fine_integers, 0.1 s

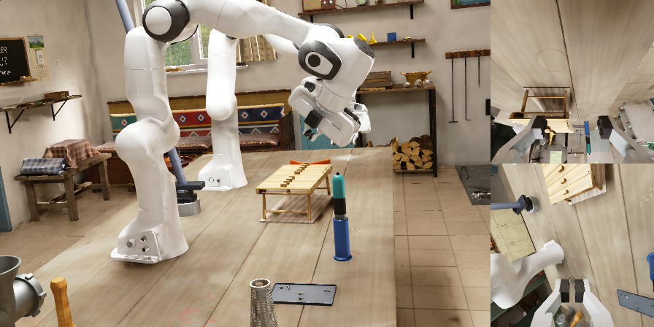R 500 -286 311, -56 26 -79, 74 -28 -61, 6. L 531 337 164, -5 -42 -91, 99 -11 0, 60. Camera 720 -1784 579, -26 94 -22, 97 24 -9
49963,-28586,31093,-21001,-14246,4512,613,53096,33699,16428,20988,18798,-4601,6015

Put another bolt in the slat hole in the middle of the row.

50008,-24267,31119,-18980,-16747,3728,16,53093,33716,16432,20983,18795,-4598,6015
